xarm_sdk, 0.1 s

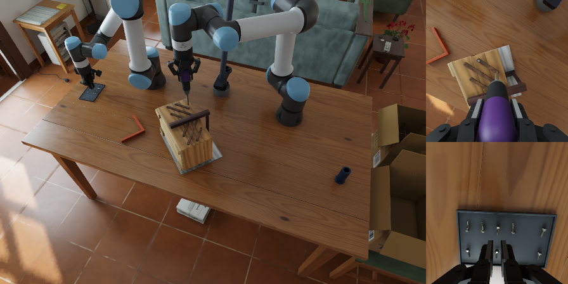R 257 -720 49, 0 0 -100, 99 15 0, 10. L 360 -49 385, 0 0 -100, -50 87 0, 35. Camera 1204 375 1169, -57 -20 -80, -34 94 0
right.set_servo_cartesian([256.8, -719.6, 49.2, -179.9, 0.0, 98.5])
right.set_gripper_position(100)
left.set_servo_cartesian([360.3, -48.8, 385.1, 180.0, -0.1, -149.9])
left.set_gripper_position(353)

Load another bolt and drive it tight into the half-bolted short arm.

right.set_servo_cartesian([257.0, -719.6, 49.1, -179.9, 0.0, 98.5])
left.set_servo_cartesian([360.3, -48.8, 381.1, 180.0, -0.1, -149.9])
left.set_gripper_position(256)
